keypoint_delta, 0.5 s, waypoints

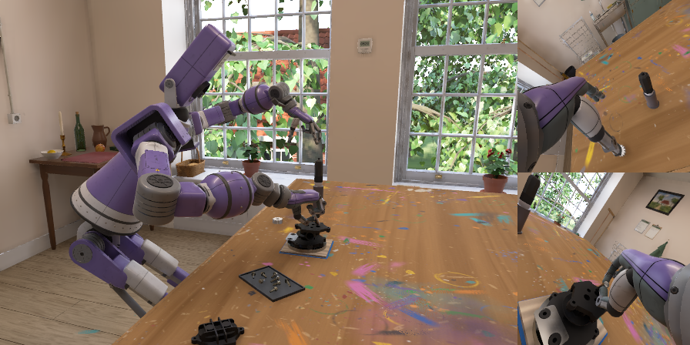R 166 408 1141, 47 87 17, 82 -50 29, 1, tips 18 35 106, 19 57 107, 7 45 63, -10 44 55. L 179 252 1657, 0 100 0, -96 0 26, 96, tips 15 11 123, 24 -102 125, 6 -104 125, -10 -40 65. Base. Camera 1256, 0 22 97, 100 1 0

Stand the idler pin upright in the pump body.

R499504499504498501496503499t500506498i501494497m500500500r500500500 L500500500t500500500i500498500m500500500r500499500 B500500500
